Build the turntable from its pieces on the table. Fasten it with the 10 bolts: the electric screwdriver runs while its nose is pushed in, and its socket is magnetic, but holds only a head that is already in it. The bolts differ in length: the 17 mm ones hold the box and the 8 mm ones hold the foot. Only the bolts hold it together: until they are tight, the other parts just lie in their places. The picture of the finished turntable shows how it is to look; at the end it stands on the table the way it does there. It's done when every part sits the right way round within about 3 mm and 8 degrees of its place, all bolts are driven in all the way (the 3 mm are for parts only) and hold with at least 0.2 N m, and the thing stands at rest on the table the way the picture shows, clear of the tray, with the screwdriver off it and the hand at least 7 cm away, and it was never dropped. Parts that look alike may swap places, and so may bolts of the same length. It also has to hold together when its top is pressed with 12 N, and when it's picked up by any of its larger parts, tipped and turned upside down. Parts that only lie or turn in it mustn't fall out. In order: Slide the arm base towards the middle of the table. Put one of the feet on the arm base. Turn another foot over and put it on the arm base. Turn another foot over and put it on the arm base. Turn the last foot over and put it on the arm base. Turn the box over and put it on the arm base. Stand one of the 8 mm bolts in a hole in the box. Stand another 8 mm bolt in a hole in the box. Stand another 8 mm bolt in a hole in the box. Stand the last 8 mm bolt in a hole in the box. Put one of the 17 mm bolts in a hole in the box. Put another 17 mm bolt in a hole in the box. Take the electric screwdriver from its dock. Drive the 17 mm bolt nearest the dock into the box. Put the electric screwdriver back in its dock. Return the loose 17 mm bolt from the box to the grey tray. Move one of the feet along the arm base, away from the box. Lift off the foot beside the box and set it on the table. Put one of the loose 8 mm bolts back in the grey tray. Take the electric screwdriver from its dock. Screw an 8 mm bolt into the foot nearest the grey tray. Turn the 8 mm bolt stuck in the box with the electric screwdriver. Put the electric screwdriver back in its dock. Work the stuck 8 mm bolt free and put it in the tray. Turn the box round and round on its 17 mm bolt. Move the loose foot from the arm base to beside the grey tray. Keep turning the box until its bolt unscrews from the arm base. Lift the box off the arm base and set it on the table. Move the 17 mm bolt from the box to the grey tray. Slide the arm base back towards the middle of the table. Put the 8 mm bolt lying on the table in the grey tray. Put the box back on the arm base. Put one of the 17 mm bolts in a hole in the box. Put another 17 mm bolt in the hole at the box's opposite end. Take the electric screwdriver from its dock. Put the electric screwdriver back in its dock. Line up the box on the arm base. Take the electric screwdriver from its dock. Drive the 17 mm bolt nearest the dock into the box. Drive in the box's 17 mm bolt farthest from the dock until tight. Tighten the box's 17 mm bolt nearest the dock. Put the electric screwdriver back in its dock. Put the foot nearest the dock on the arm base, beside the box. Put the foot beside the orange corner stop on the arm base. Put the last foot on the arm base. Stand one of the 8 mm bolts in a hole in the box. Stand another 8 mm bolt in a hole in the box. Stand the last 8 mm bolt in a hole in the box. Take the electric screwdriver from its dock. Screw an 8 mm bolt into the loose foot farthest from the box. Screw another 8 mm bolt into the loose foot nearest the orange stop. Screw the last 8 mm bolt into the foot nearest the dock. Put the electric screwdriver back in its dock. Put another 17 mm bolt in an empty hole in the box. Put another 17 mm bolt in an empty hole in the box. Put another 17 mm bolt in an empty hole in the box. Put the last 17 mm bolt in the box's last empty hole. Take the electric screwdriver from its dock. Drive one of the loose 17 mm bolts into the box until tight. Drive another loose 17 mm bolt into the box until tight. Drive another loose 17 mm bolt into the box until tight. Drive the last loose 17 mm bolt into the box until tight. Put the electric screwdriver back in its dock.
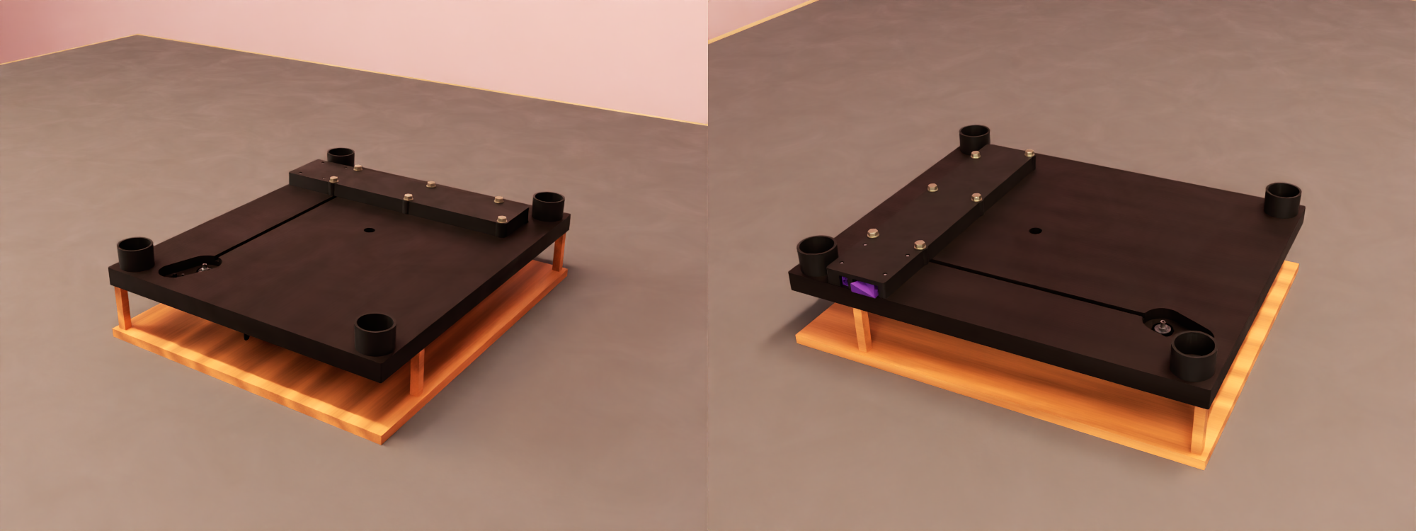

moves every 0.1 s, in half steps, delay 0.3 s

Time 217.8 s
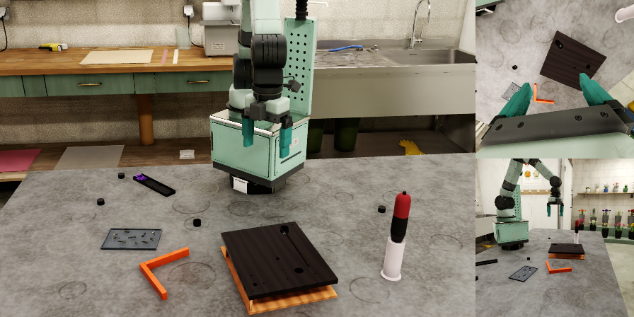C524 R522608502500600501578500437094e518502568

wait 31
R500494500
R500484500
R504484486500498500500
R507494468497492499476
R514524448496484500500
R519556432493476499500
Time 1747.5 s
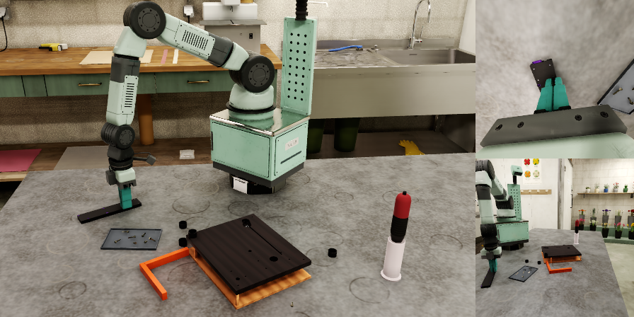C524 R420677555500600500552500414006e441542576

hold
hold
hold
hold
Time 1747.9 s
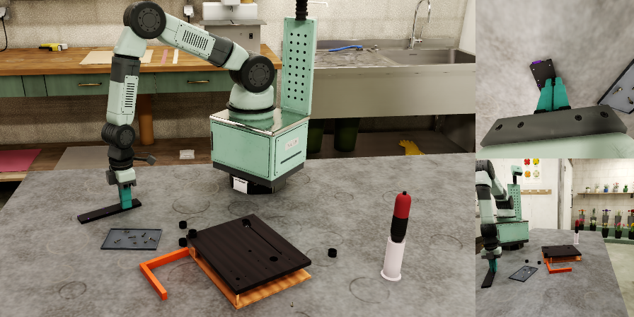C524 R420677555500600500552500414006e441542575

hold
hold
hold
hold
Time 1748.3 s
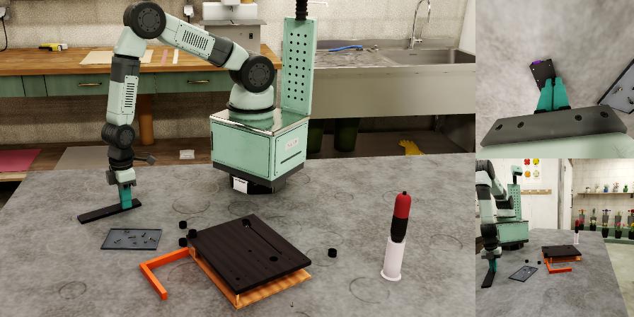C524 R420677555500600499552499414006e441542576

hold
hold
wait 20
R500502500
hold
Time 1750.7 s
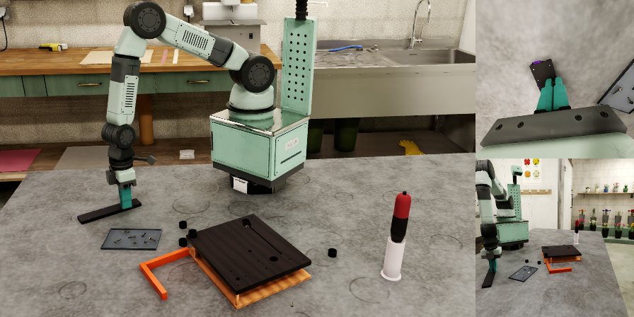C524 R420677555500600499552499414006e441542576

R501504502
hold
hold
hold
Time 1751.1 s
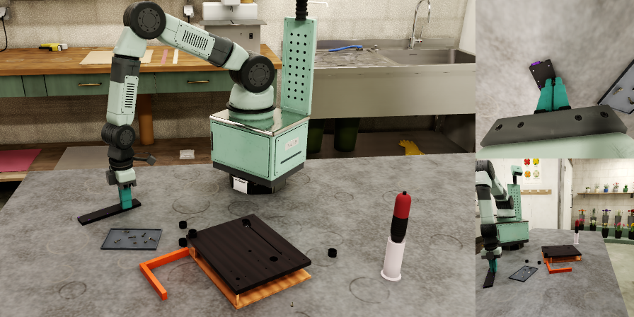C524 R420677555500600499552500414006e441542575

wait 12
R501504502502500499500
R501504502503500496500
R501506502504500495500
hold
hold
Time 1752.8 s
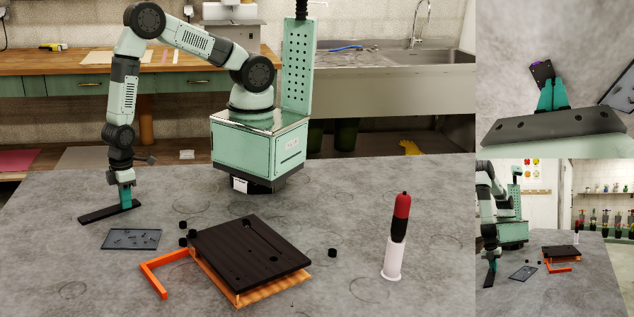C524 R420677555501600500551499414006e441543576

hold
hold
hold
hold
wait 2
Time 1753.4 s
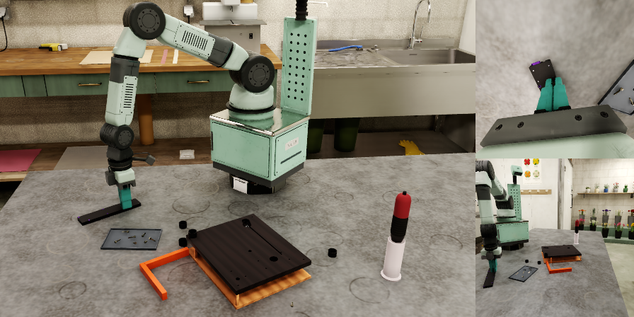C524 R420677555502600501551500414006e441543576

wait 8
R500506500501500497500
R500504500503500494500
hold
hold
hold
hold
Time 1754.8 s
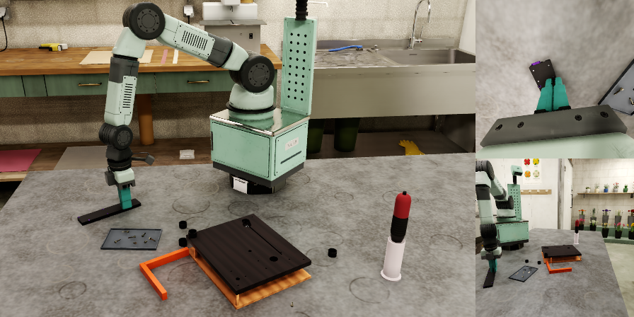C524 R420677555503600501551500414006e440543576

hold
hold
hold
hold
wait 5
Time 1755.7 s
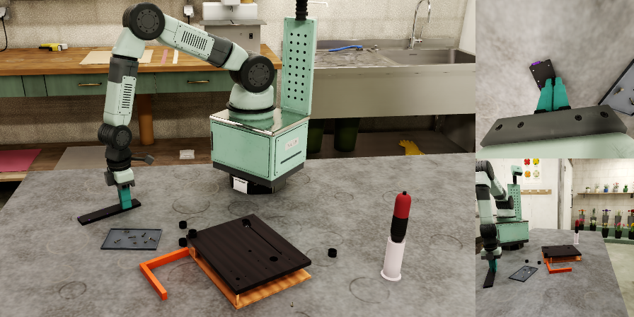C524 R420677555504600502551500414006e440543576

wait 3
R503506501501498497500
R502506499502498495500
R502506499503498494500
hold
R502506499503498494500
hold
hold
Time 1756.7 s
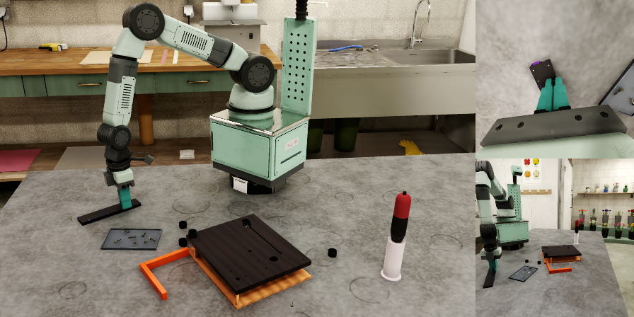C524 R420677555505600503551500414006e440544576

hold
hold
R502506499501500497500
hold
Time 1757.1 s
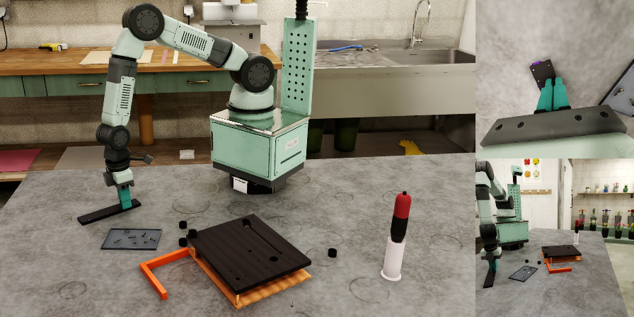C524 R420677555506600504552500414006e440544576

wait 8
R502508499501500497500
R502508499503500494500
hold
hold
R502508499502500495500
hold
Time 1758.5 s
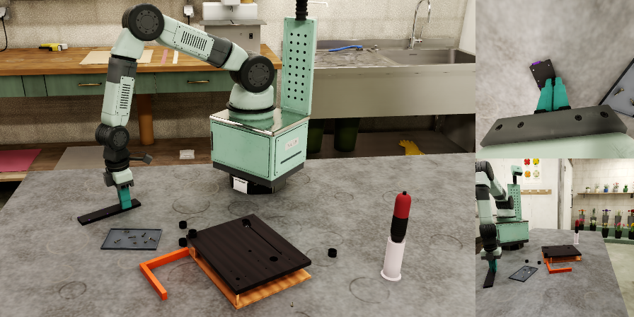C524 R420677555507600504552500414006e439544577

hold
hold
hold
hold
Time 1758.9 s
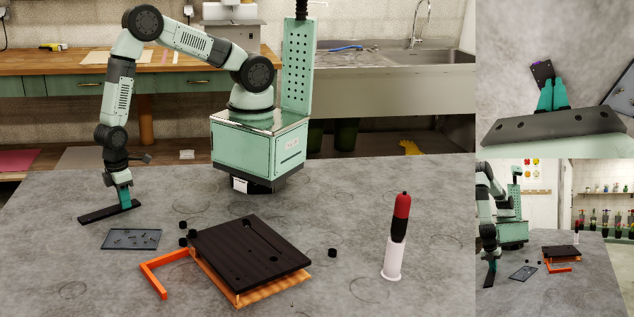C524 R420677555508600505551500414006e439545577

hold
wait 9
R502508499502498495500
R502508499503498494500
hold
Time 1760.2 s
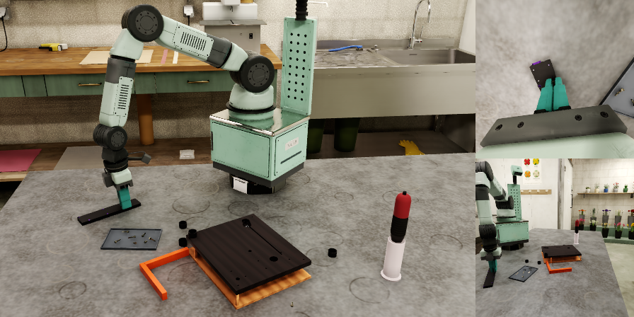C524 R420677555508600505551500414006e439545577

hold
R502508499502500495500
hold
hold
